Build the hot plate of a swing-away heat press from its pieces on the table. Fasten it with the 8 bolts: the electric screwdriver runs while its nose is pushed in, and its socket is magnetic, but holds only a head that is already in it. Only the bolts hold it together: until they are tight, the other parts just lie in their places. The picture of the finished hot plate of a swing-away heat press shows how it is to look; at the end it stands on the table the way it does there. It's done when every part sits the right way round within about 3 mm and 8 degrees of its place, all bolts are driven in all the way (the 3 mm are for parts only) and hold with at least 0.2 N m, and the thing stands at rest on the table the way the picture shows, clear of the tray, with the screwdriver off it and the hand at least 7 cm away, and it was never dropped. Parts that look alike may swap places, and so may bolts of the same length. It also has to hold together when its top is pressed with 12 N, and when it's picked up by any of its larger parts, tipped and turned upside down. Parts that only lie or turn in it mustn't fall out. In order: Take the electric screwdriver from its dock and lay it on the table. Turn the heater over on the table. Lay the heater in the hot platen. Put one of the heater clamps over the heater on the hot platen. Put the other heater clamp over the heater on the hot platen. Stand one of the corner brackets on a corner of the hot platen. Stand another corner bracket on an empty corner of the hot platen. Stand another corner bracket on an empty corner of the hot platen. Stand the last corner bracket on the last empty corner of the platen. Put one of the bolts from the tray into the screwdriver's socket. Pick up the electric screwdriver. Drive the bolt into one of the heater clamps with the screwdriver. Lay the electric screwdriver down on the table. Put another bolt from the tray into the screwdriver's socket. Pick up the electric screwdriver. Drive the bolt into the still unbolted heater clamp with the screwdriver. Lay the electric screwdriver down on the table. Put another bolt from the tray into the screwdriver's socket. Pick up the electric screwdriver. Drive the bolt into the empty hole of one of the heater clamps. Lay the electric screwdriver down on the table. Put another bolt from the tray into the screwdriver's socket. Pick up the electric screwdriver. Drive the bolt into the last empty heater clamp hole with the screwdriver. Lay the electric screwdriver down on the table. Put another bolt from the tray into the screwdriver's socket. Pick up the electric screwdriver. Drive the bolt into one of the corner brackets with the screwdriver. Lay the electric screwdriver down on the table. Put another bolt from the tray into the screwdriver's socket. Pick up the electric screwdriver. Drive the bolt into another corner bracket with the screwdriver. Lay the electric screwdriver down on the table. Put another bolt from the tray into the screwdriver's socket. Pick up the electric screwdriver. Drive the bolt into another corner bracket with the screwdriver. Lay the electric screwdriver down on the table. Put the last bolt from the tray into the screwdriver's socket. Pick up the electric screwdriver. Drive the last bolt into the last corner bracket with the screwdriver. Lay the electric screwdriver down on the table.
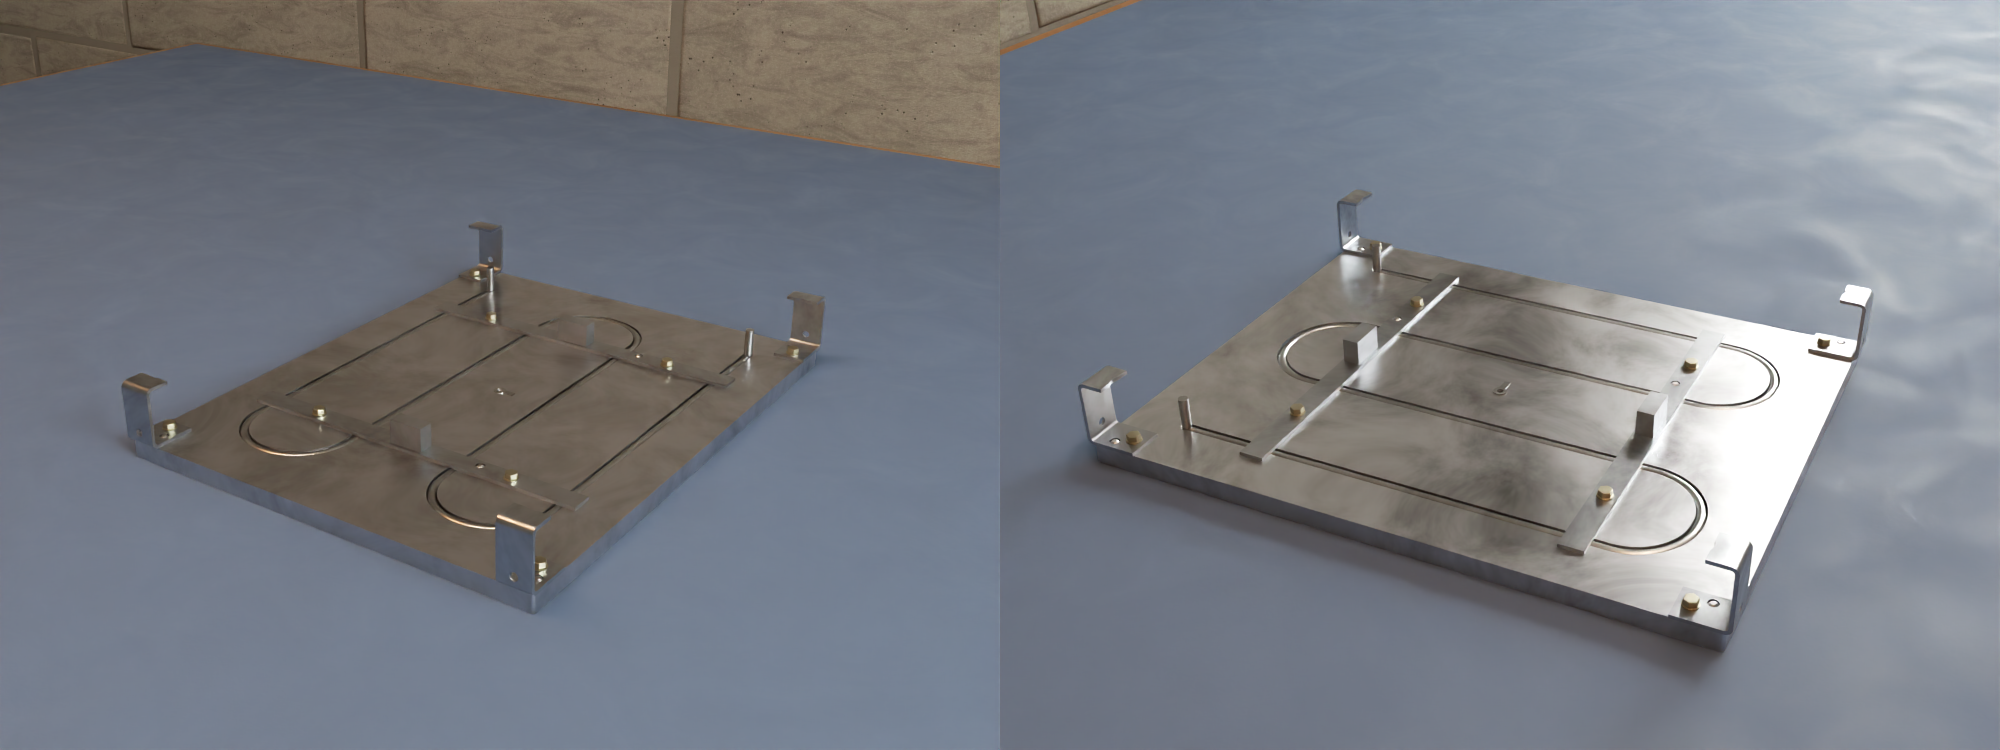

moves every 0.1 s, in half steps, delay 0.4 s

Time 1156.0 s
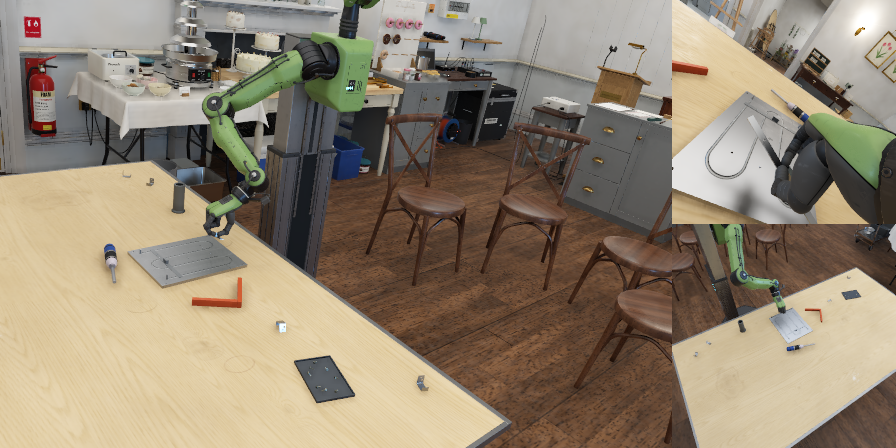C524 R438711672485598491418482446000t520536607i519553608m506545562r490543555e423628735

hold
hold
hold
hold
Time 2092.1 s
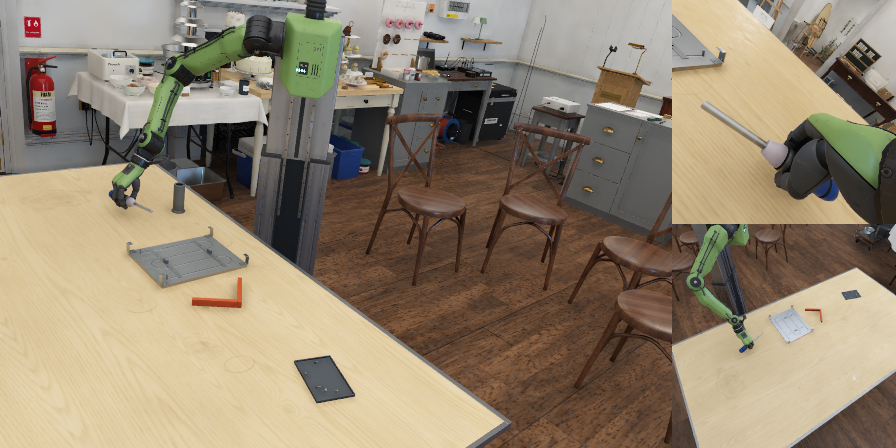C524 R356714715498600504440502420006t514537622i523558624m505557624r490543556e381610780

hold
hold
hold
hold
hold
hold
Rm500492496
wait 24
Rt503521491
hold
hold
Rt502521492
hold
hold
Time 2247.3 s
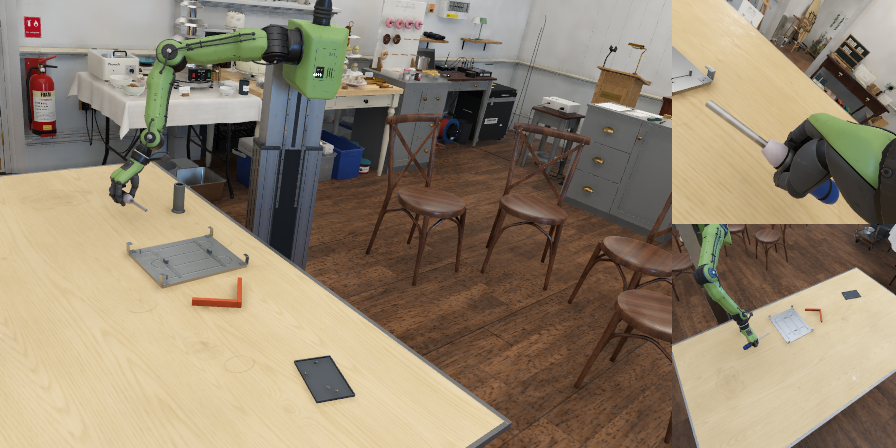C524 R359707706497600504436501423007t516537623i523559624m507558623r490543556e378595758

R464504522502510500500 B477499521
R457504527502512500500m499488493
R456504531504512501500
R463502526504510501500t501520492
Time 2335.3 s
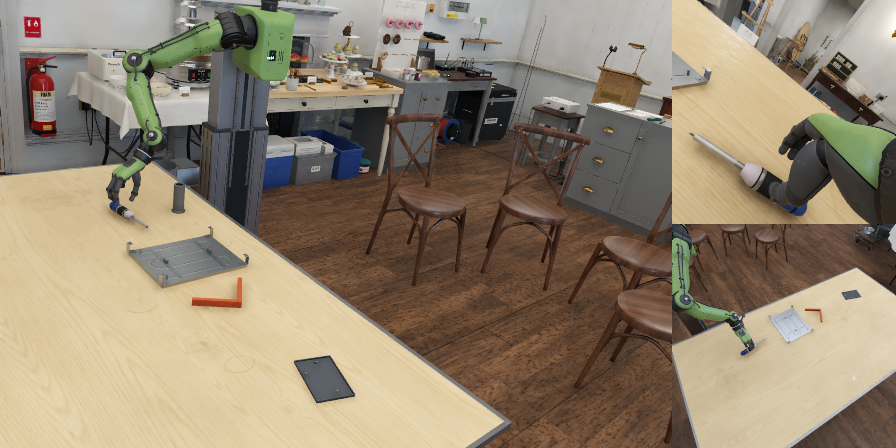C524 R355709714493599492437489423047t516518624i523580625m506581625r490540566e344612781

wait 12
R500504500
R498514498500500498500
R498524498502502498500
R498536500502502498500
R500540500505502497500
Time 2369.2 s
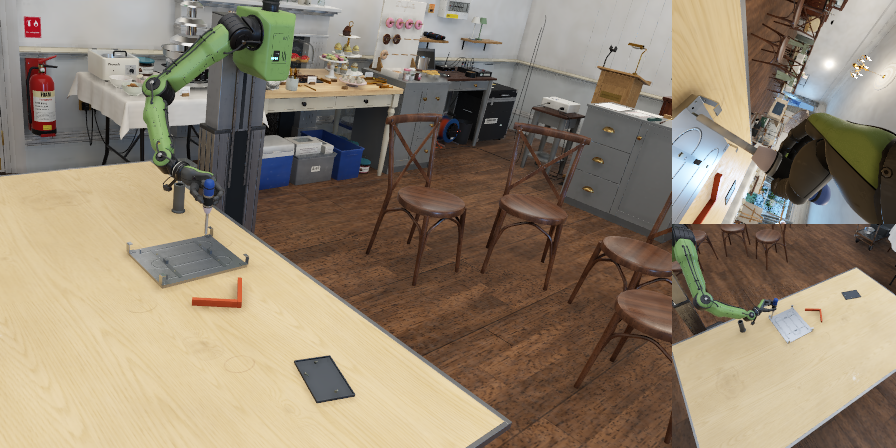C524 R428687684537525410593495537025t515527624i524567625m506567624r490543556e365629769

hold
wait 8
Rt503526491
Ri498487496
hold
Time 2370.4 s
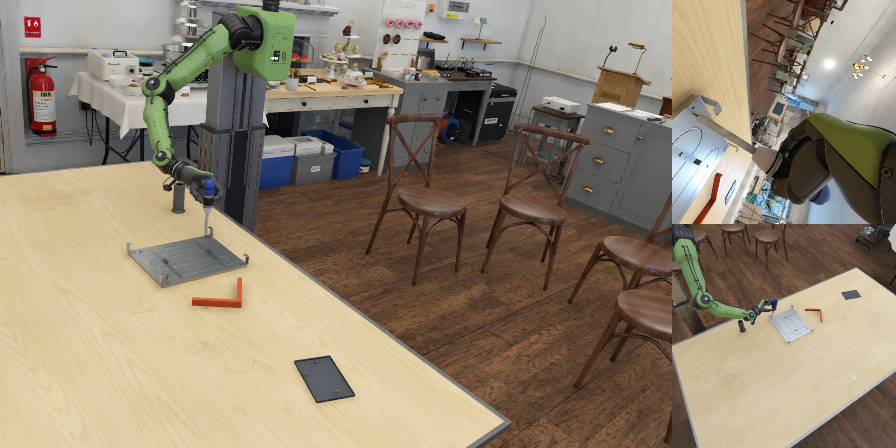C524 R428687684537525410593495537025t515527624i524567625m506567624r490543556e365629769

hold
R500498502500500498500t501526491
R500498502503500496500
R498500502503500496500
R500502502
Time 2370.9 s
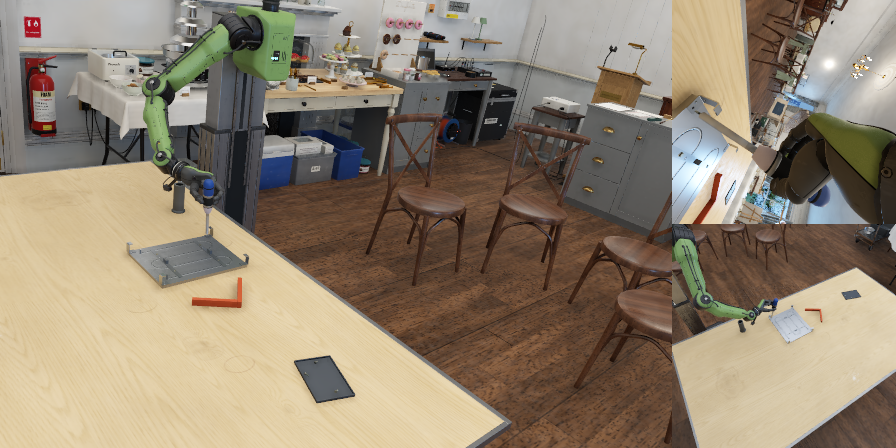C524 R428687684537525410593495537025t516527624i524568625m506567624r490543556e365629769

R499504504500502498500
R502504502
R502504502500502500500
hold
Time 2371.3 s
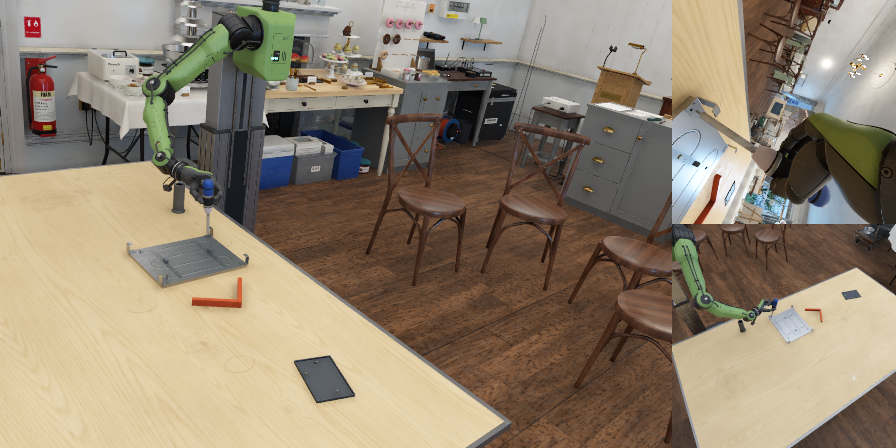C524 R428687684538525411593493537025t516527624i523568625m506567624r490543556e366629769

hold
hold
hold
hold
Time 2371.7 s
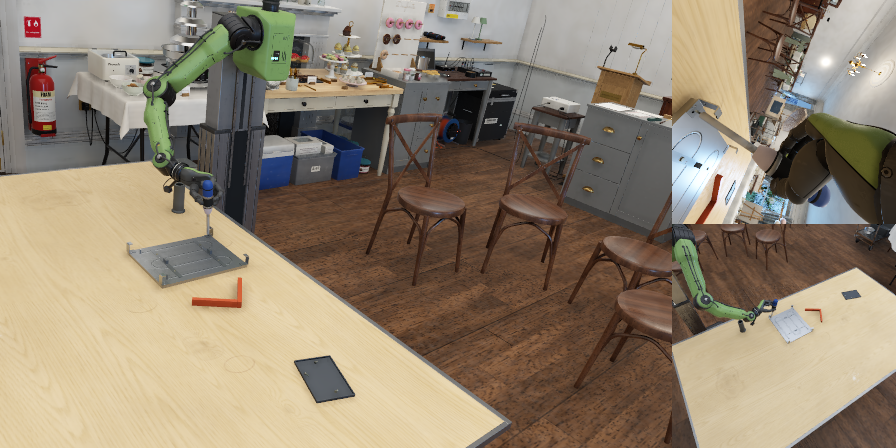C524 R428688684537525410593492536025t516527624i523568625m506567624r490543556e366630770

Rt501526491
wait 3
R500498500
R500496500
R500494500500498500500
R500492500
R500492500
R500492502498498500500
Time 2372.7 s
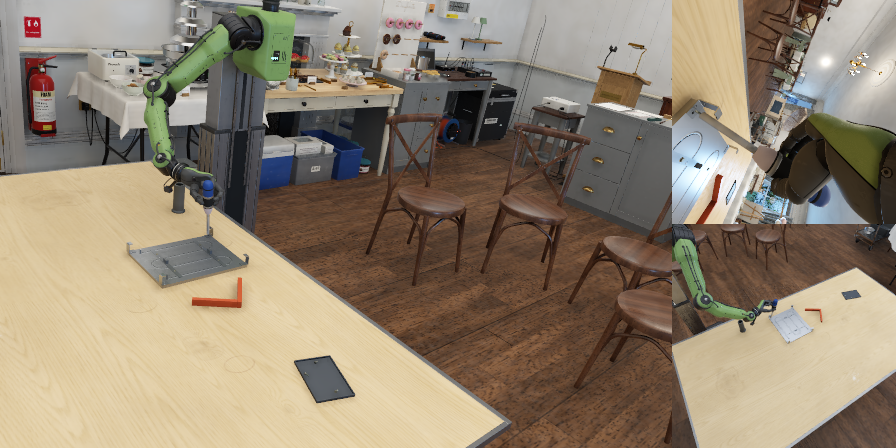C524 R428688684537525410593492536025t515527624i523568625m506567624r490543556e366630770

hold
hold
hold
hold
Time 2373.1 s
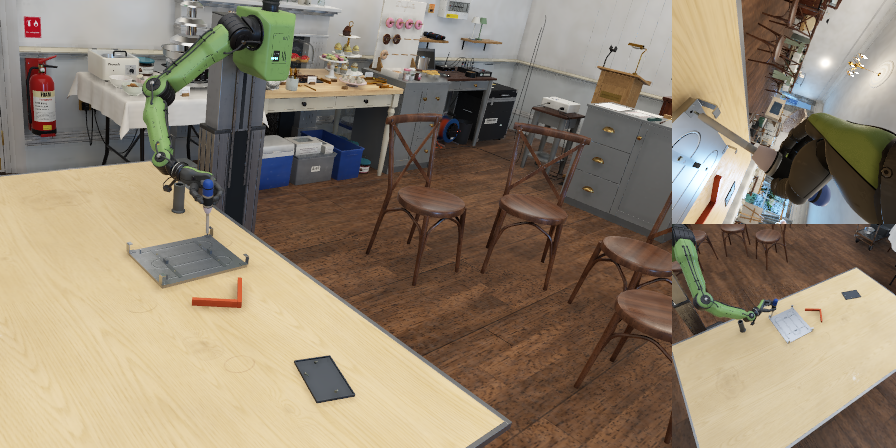C524 R428687684538525411593492537025t515527624i523567625m506567624r490543556e366629769

hold
hold
hold
hold
hold
hold
hold
hold
hold
hold
Rt501526491
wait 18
R500500500500502502500
R500500500499502504500
R500502500
R502502500500502502500
R502504500500504500500
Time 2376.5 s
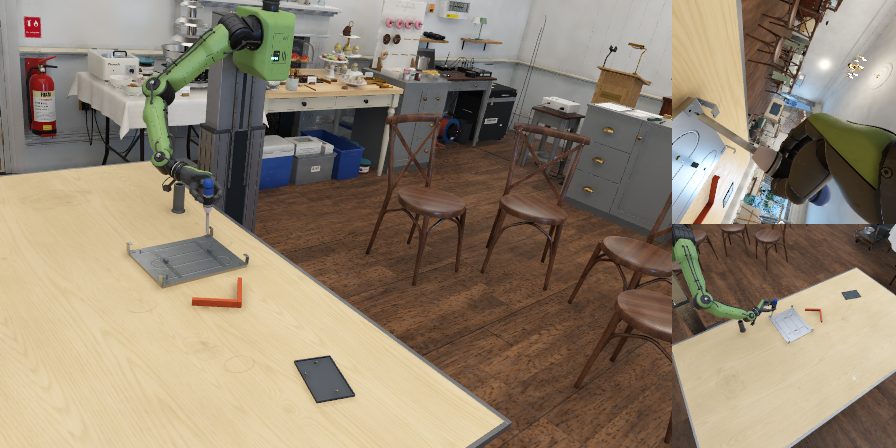C524 R428687684539524411592492538025t515527624i523567625m506567624r490543556e366629769

R502504502
R502502502500502500500
R500502502t501526491
hold
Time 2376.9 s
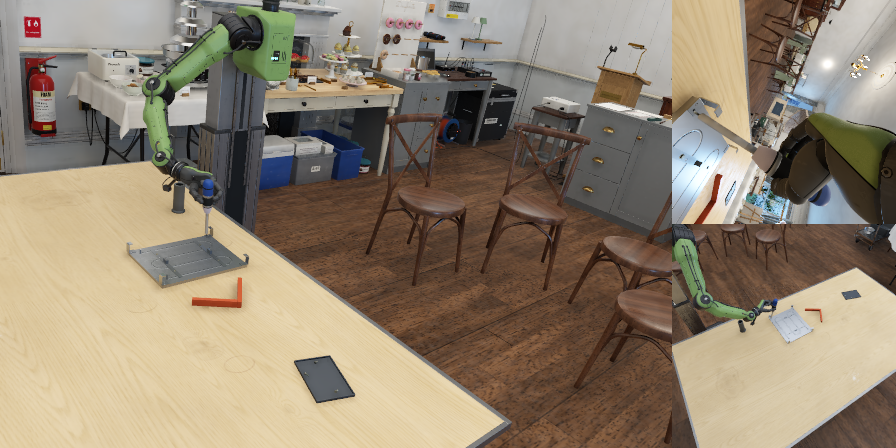C524 R427687684537525411593494537025t515527624i523567625m506567624r490543556e365629769

hold
hold
hold
hold
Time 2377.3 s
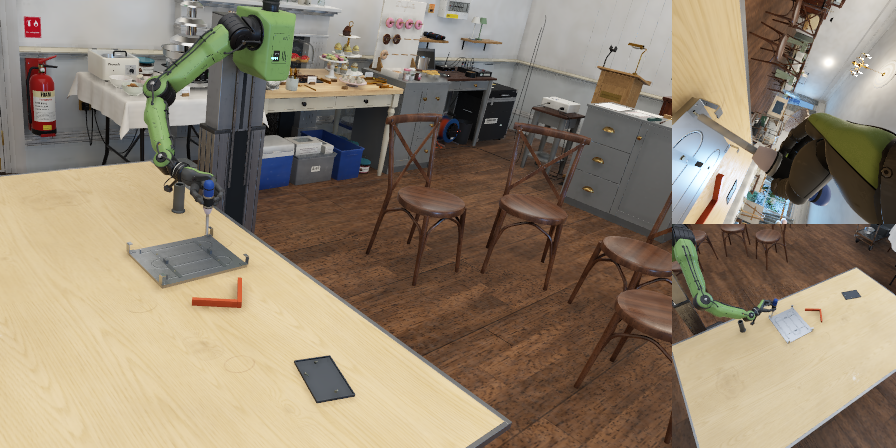C524 R428688684536525410593494536025t515527624i523567625m506567624r490543556e366629770

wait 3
R498498502
R498496502500498500500t502526491
R498494502
R500492500
R500492498500496500500
hold
R502496500
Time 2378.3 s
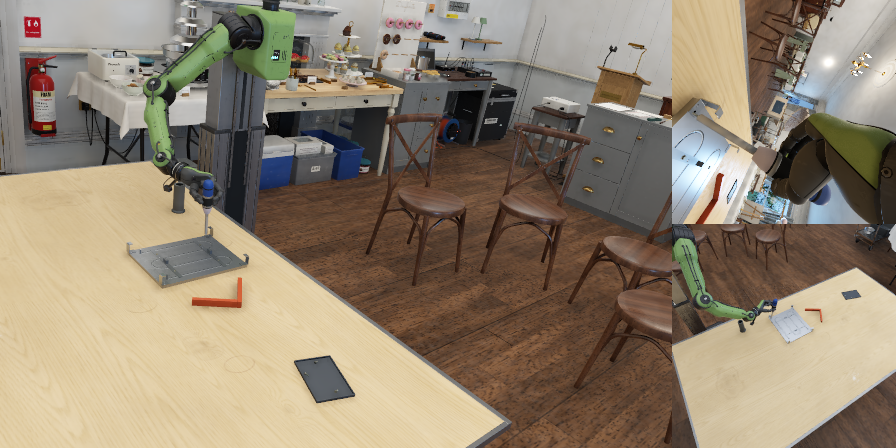C524 R427688685536525410593494536025t515527624i523567625m506567624r490543556e366629770

R502496500
hold
hold
hold
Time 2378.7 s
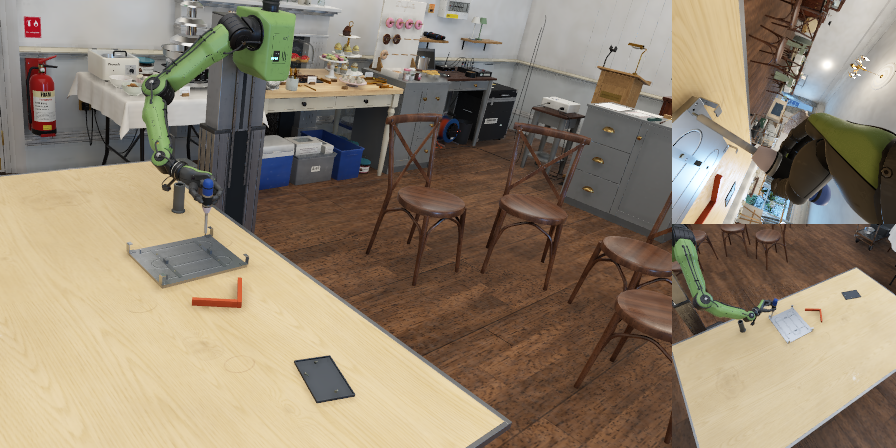C524 R427687684538525411592494538025t515527624i523567625m506567624r490543556e365628769

hold
hold
Rt502526491
hold
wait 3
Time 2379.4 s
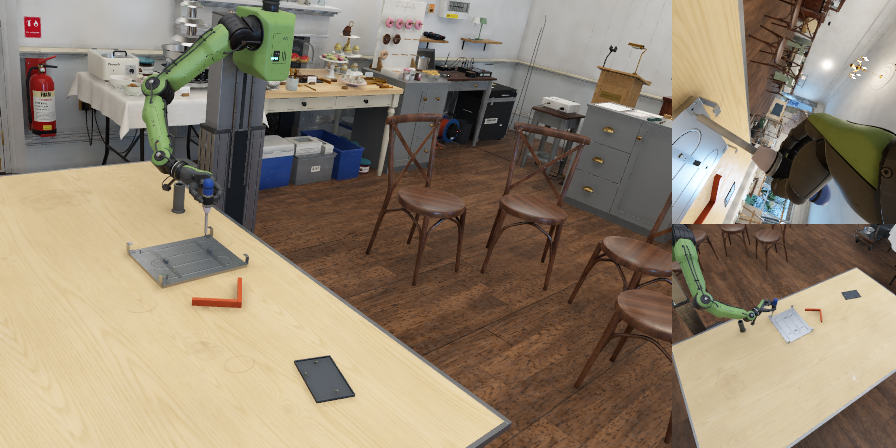C524 R427687684538525411592494538025t515527624i523567625m506567624r490543556e365628769

hold
hold
hold
hold
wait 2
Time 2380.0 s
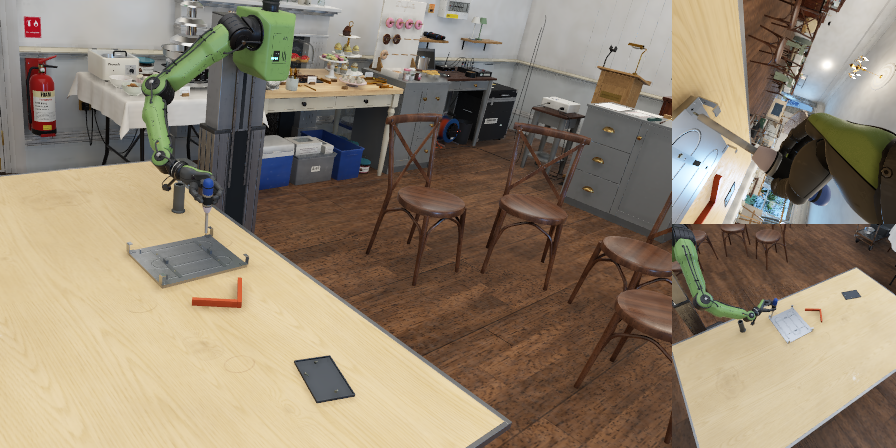C524 R427687684538525411592494538025t515527624i523567625m506567624r490543556e365628769

hold
hold
hold
hold
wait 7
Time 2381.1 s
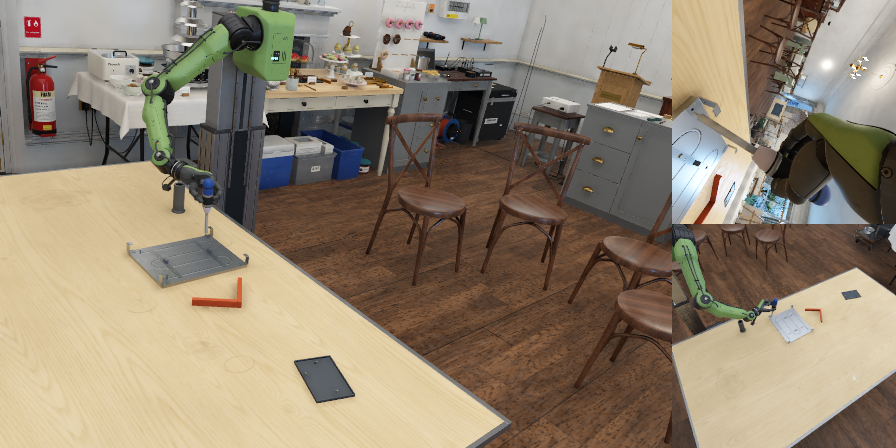C524 R427687684538525411592494538025t515527624i523567625m506567624r490543556e365628769

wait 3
R500500502
R502502502500502498500
R502502502
R502502502500502500500
R500504502500502502500
R500506502500504502500
hold
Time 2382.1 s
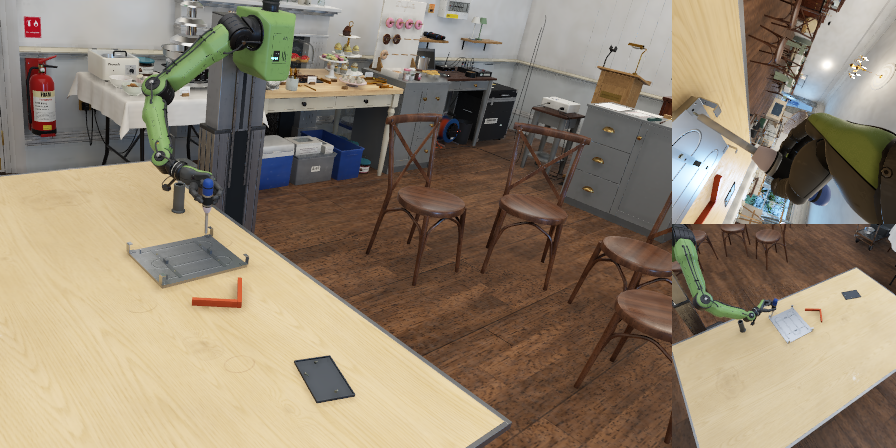C524 R427687684538525411592493537025t515527624i523567625m506567624r490543556e365628769

hold
hold
hold
Rt503526491
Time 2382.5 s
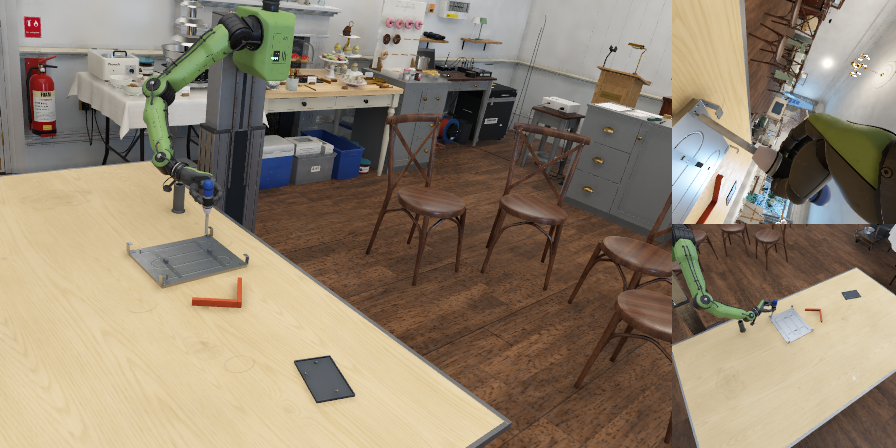C524 R427688684537525410593494536025t515527624i523567625m506567624r490543556e366629770

hold
hold
hold
hold
R500500502500500500500
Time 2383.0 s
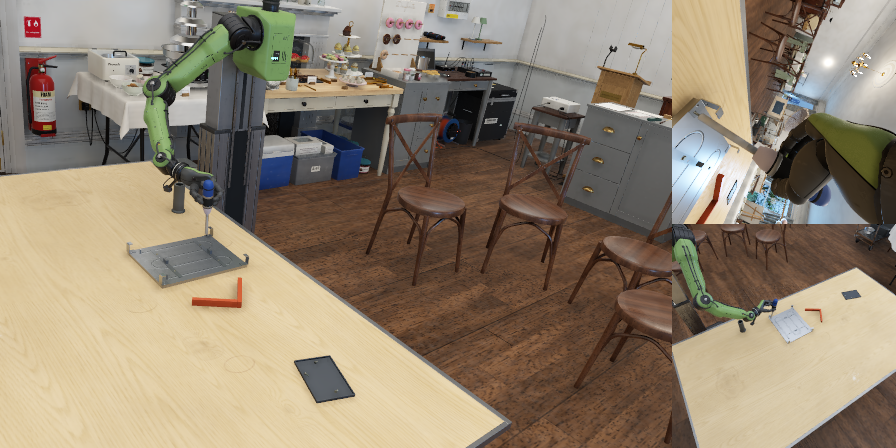C524 R428688684536525410593494536025t515527624i523567625m506567624r490543556e366629770

R500498502
R500496502
R500494500500498500500
R500492500
R500492500m499488496
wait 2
R502498500500498498500t501526491i499486496
hold
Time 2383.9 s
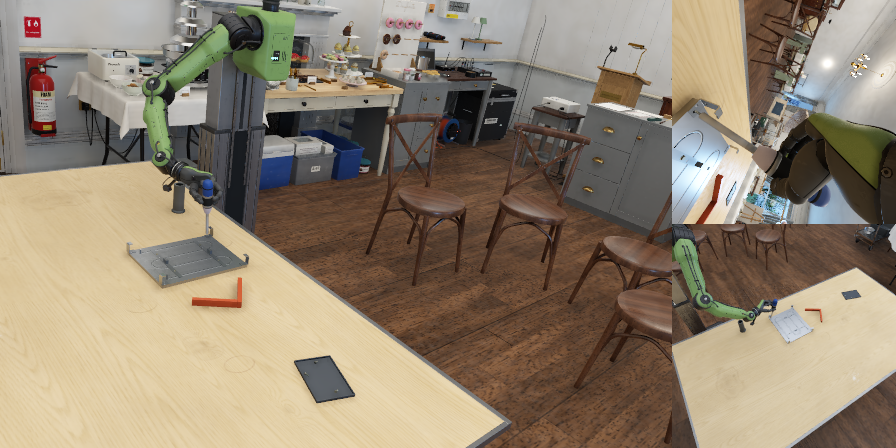C524 R427687685537525411593494537025t516527624i523567625m506567624r490543556e365629769

hold
hold
hold
hold
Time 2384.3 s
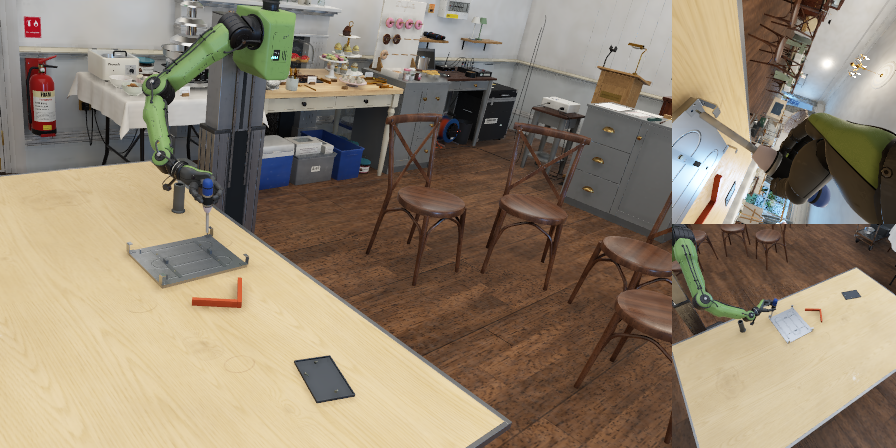C524 R427687685538525411593493537025t516527624i524567625m506567625r490543556e365628769

hold
hold
hold
hold
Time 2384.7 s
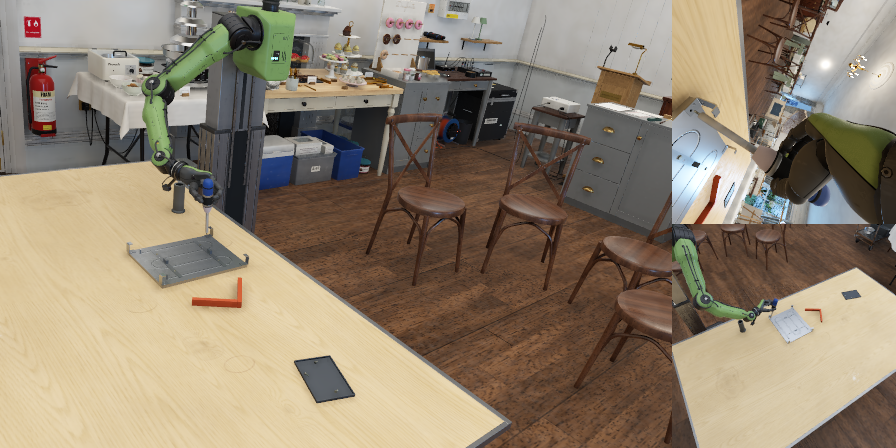C524 R427686684538525411592493538025t516527624i524567625m506567625r490543556e365628769

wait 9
Rt501526491
hold
hold
hold
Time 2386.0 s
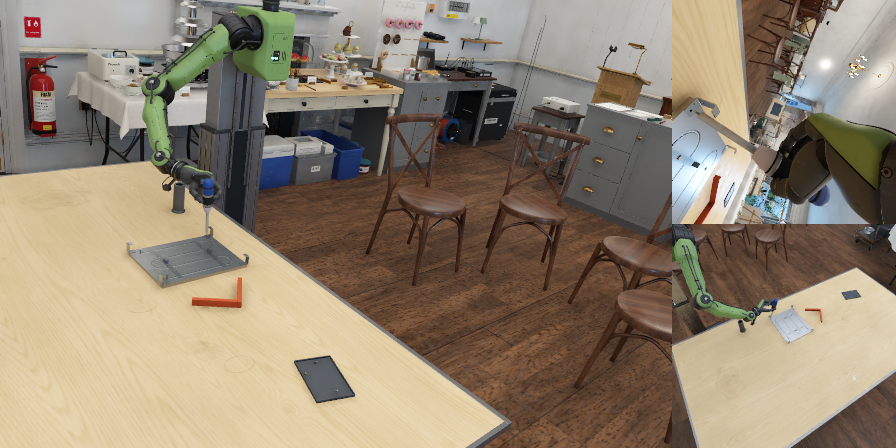C524 R427687684538525411592493538025t516527624i524567625m506567625r490543556e365628769

hold
hold
hold
hold
Rm500487495
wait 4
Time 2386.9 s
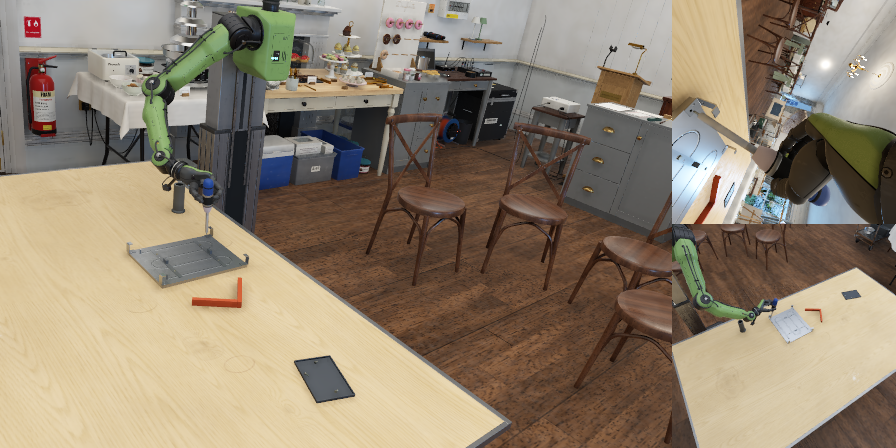C524 R427687684538525411592493538025t515527624i524567625m506567625r490543556e365628769

hold
hold
hold
hold
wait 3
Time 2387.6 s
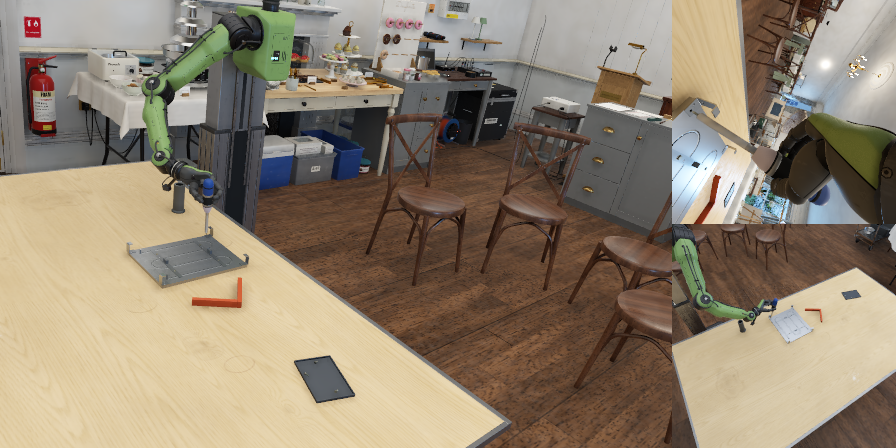C524 R427687684538525411592493538025t516527624i524567625m506567625r490543556e365628769

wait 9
Ri497486496
R500500502498500500500
R500502502
R500504502498502498500
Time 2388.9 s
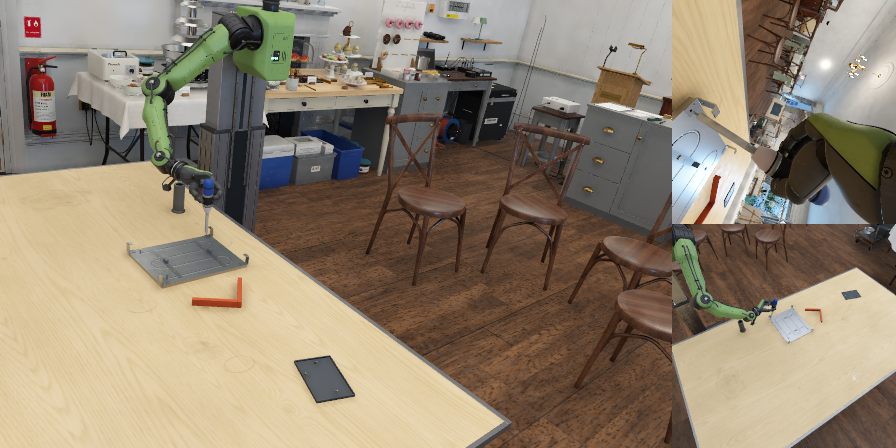C524 R427687684538525411592493538025t516527624i524567625m506567625r490543556e365628769

R500504500
R500504500500502500500
R502504500500502502500
hold
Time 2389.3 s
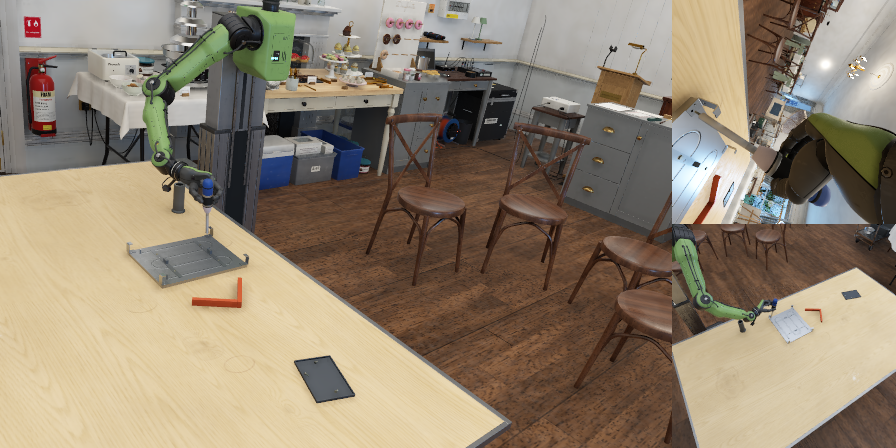C524 R427687685538524411592493538025t516527624i523567625m506567625r490543556e365629769

hold
hold
hold
hold
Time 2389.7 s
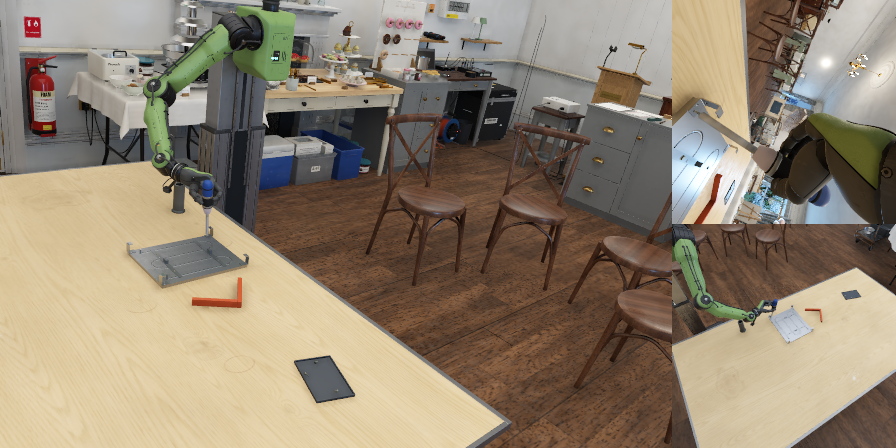C524 R427688684537524410593493536025t515527624i523567625m506567625r490543556e366630770

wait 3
R500500500
R500502502500502500500
hold
hold
R500498500
hold
hold
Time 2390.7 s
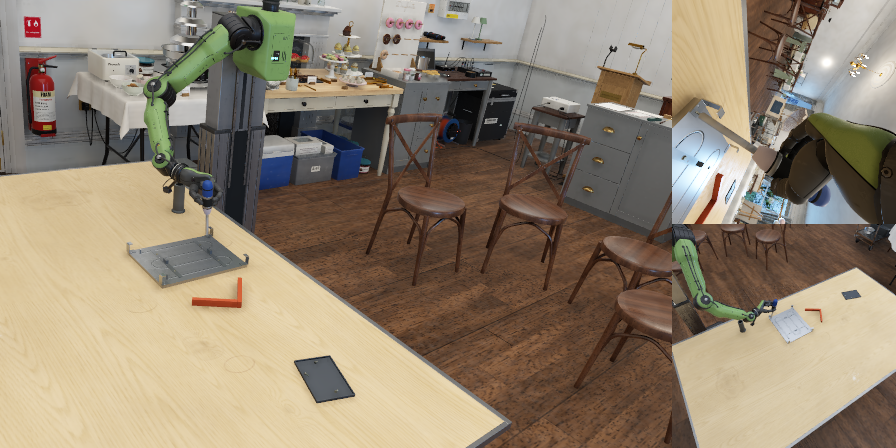C524 R427688685537524410593493536025t515527624i523567625m506567625r490543556e366630770

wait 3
Rt501525492
hold
hold
R502498502500500502500t500526491i499486496
R504500503499502504500
R503500507495500503500
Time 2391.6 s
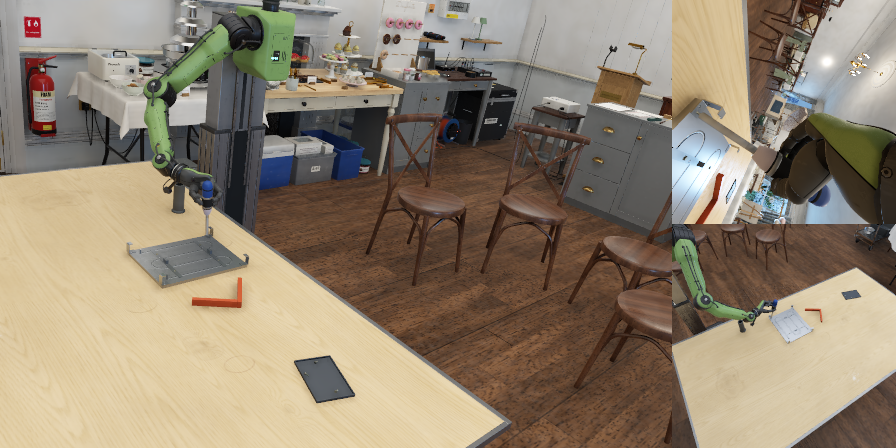C524 R427689684536524410593493536025t515527624i523567625m506567625r490543556e367630770

R500500510492496499500
R496498511490494496500
R496498511490494496500
R496498511490496496500t501526491
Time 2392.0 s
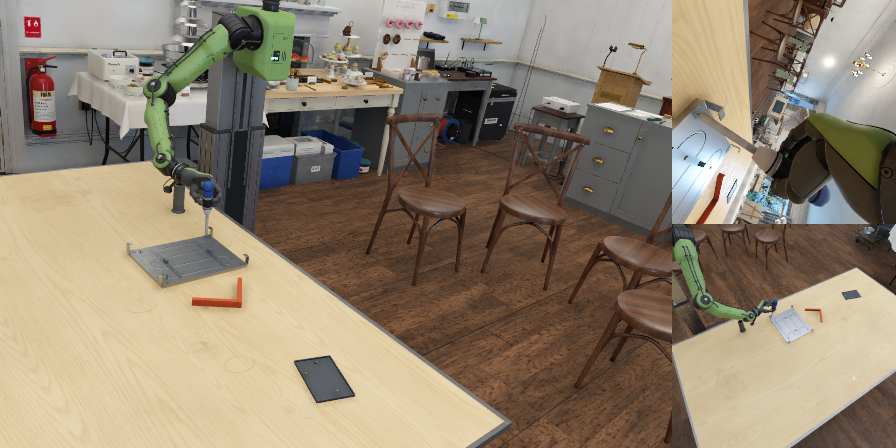C524 R428689685536524410593495536025t515527624i524567625m506567625r490543556e366630770

R496498511490496496500
R494498513490496496500
R494498513490496496500
R494498513490496496500
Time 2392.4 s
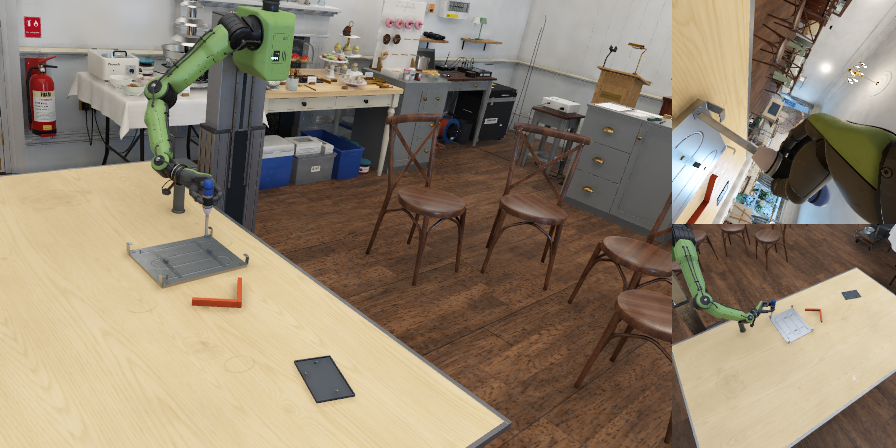C524 R427688687540518410592495540025t515527624i524567625m506567625r490543556e367631771

R492500511490498498500
R495500507492498499500
hold
hold
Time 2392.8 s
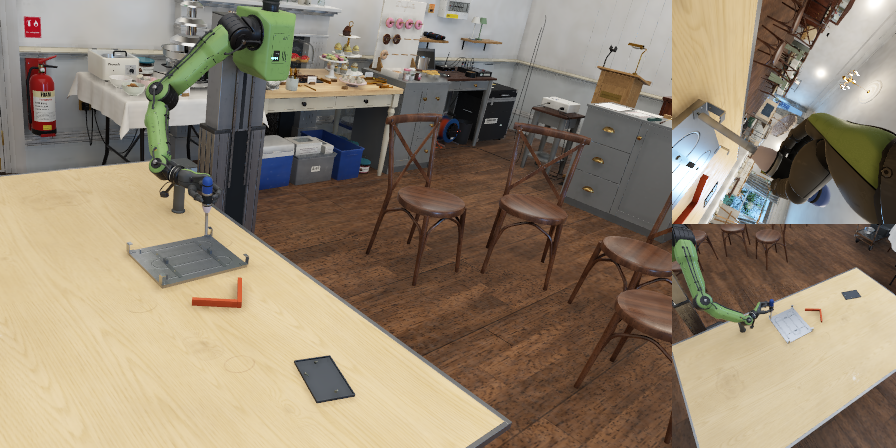C524 R426688690543510410590495543025t515527624i524567625m506567625r490543556e368633772

R502500500
R502502500500502500500
hold
hold
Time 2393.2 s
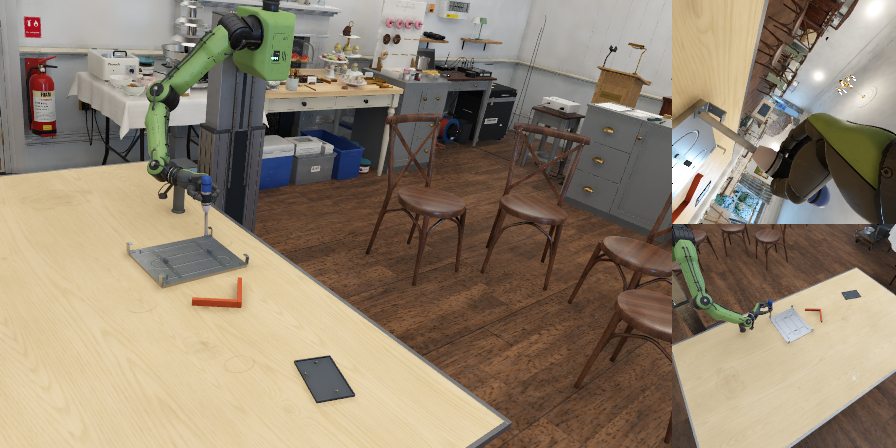C524 R425688691545506411590496544025t515527624i524567625m506567625r490543556e368633773

hold
hold
hold
hold
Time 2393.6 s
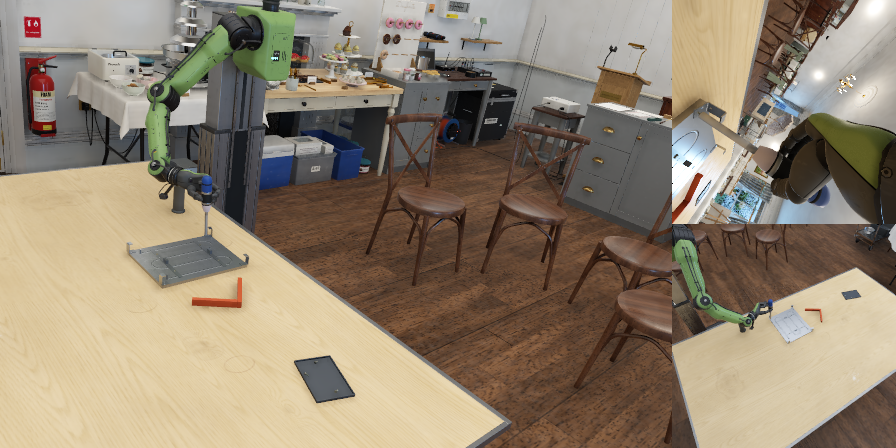C524 R425688691544506410590496544025t515527624i523567625m506567625r490543556e369634773

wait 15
Rt503533487i498483494m499484493
R504502501498502502500t503534486i498482494m499483493
R506502501t503536485i498480493m500481492
R504502503m500481492
R502502502
R500504502t504537484
R500506500500502502500
R498506500
